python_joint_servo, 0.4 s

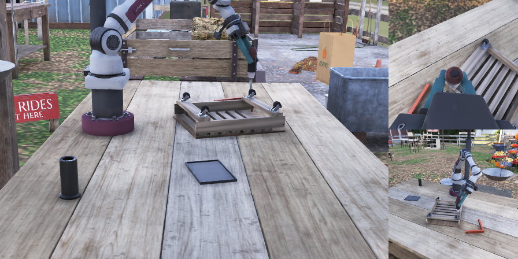R joints -40 43 71 -60 73 73, 493 234 204, 47 -34 -82, -59 -81 0, 29. Camera 271 -1607 475, 1 96 -28, 100 0 2
arm.servo_j([-0.699, 0.753, 1.239, -1.049, 1.280, 1.269])
arm.gripper.move(0.029)

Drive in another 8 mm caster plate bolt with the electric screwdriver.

arm.servo_j([-0.698, 0.652, 1.307, -1.045, 1.257, 1.292])
arm.gripper.move(0.000)
